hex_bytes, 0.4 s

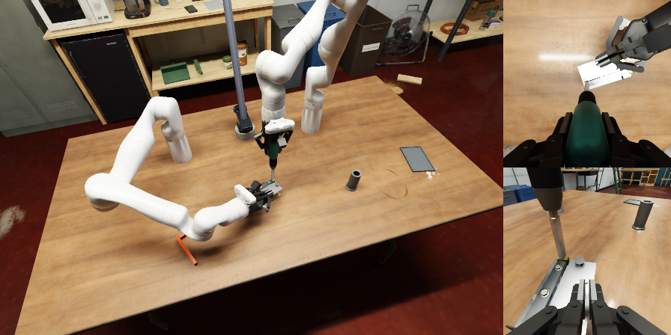R 17 850 586, 65 41 64, 70 0 -72, 4. L 41 678 665, 0 100 -1, -96 0 -26, 35. Camera 923, -4 76 65, 100 5 0

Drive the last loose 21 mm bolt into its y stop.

800800800800800800EDA80680080A800800800B2F
